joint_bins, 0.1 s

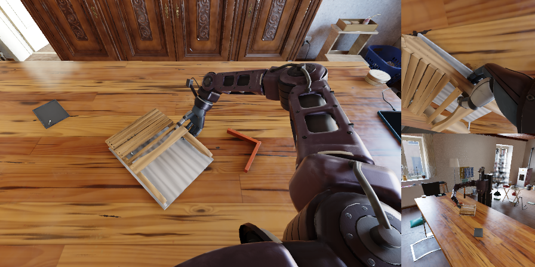R joints 82 44 -110 73 136 -62 83, 499 -118 57, -28 93 -24, 6 -23 -97, 32, tips 14 18 104, 18 62 105, 3 64 105, -10 63 103, -23 67 92. Torso joints 599. Base. Head -24 53. Camera 120 -33 551, 55 -24 -80, -41 -91 0

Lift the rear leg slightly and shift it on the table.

128 128 128 128 128 128 128 43 128 129 128 128 127 128 128 127 127 128 128 128 128 128 128 128 128 128 128 128 128
